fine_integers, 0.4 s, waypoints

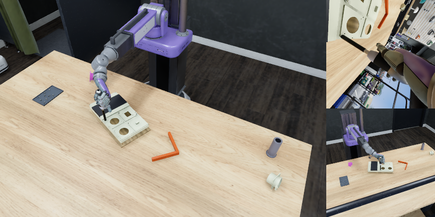R 837 145 182, 94 -7 -34, 2 99 -15, 0, tips 66 95 79, 21 42 85, 5 34 79, -11 32 75, -27 36 70. Base. Camera 1426 809 1021, -62 -33 -71, -48 88 1
83741,14472,18214,-865,19193,-1586,0,6558,9542,7894,2114,4182,8528,504,3357,7939,-1094,3174,7492,-2711,3604,7013,0,0,0

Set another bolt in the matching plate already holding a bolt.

83755,14025,18214,-651,19235,-1279,0,6508,9463,8030,2122,4034,8057,514,3283,7367,-1092,3137,7067,-2785,3712,7038,3,-17,0
